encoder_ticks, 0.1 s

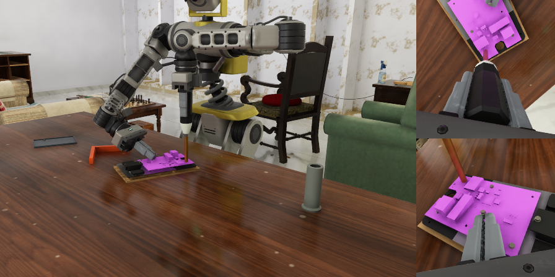R joints 41 10 -57 67 -83 63 -78, 422 109 795, -22 84 -49, 97 26 0, 2. L joints 98 56 -97 122 -86 87 0, 366 205 944, -1 0 -100, -91 -42 1, 34. Torso joints 390. Base. Camera 1193 1008 1194, -73 -63 -28, -66 75 2
2519,2160,1401,2811,1103,2769,1162,2,3162,2687,941,3436,1065,3041,2049,34,390,0,0,2048

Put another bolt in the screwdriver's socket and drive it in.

2519,2157,1399,2802,1101,2770,1159,0,3157,2688,938,3435,1059,3036,2047,1,390,0,0,2048
